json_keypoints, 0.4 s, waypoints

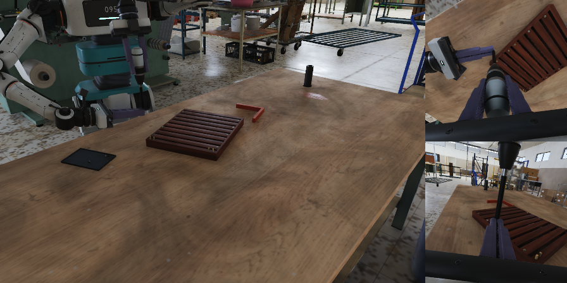R 440 -11 96, 0 99 -11, 100 0 0, 2. L 446 -1 255, 34 0 -94, 0 100 0, 37. Base. Camera 1524 -322 559, -77 44 -47, 49 87 0
{"right": {"points": [440.4, -130.2, 110.0, 429.1, -11.0, 96.3, 450.7, -10.9, 96.3]}, "left": {"points": [406.0, -0.6, 368.3, 446.4, 27.9, 255.3, 446.6, -29.1, 255.4]}, "base": [0.0, 0.0, 0.000]}

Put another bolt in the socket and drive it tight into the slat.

{"right": {"points": [440.3, -129.7, 113.1, 429.8, -10.6, 99.5, 449.8, -10.5, 99.6]}, "left": {"points": [404.6, -1.6, 372.4, 445.6, 9.4, 259.7, 445.7, -11.1, 259.6]}}
